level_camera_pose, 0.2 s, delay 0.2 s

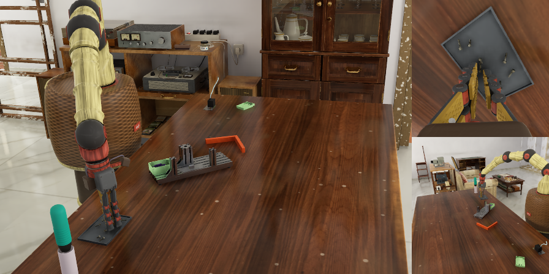R -309 781 1235, 9 100 -1, -61 6 79, 10. Base. Camera 809, -2 39 92, 100 4 0
R423695559509600499439506579010 B500500500

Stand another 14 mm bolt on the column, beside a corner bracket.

R423695558509600501449504586010
